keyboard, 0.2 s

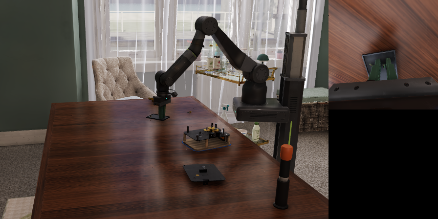R -6 626 2058, -1 100 1, -56 0 -83, 12. Base. Camera 1403, 0 27 96, 100 -1 0

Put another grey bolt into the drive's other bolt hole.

> f1 e1 x12
